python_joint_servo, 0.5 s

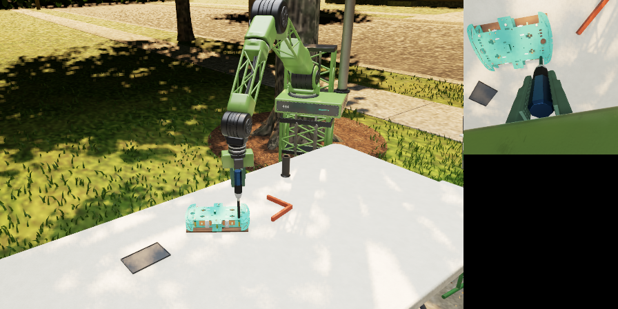R joints 2 55 85 1 40 -30, 978 -39 951, -1 0 -100, -46 89 0, 28. Torso joints 786. Base. Camera 2141 420 1641, -84 -35 -41, -37 93 -2
arm.servo_j([0.044, 0.968, 1.487, 0.010, 0.701, -0.526])
arm.gripper.move(0.028)
torso.move(0.786)
base.move(0.000, 0.000, 0.000)

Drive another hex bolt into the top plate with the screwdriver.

arm.servo_j([0.043, 0.974, 1.484, 0.010, 0.698, -0.525])
arm.gripper.move(0.015)
